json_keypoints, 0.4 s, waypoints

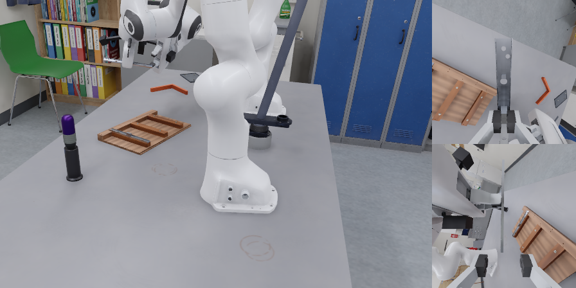R 446 -142 241, 27 91 -31, 28 -38 -88, 42. L 518 -64 251, 27 -32 -91, 25 -89 39, 7. Camera -71 1325 632, 15 -89 -44, -98 -19 5
{"right": {"points": [413.0, -251.5, 277.4, 437.1, -130.3, 267.9, 454.4, -153.8, 213.5]}, "left": {"points": [485.6, -25.5, 360.0, 521.0, -76.3, 256.3, 514.4, -52.5, 245.9]}}

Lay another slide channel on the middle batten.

{"right": {"points": [425.1, -325.9, 285.5, 437.5, -202.6, 262.4, 473.6, -240.7, 206.4]}, "left": {"points": [481.0, -22.3, 365.2, 514.5, -68.7, 259.3, 510.0, -50.6, 251.8]}}
